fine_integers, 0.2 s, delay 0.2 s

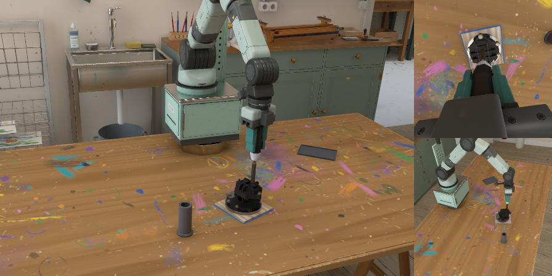R 511 -26 223, 0 0 -100, 33 -94 1, 30. Camera 1626 -619 775, -86 34 -39, 35 94 4
51135,-2599,22328,30914,5320,59,3047

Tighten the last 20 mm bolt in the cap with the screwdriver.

46318,-4322,22544,30917,5331,28,0
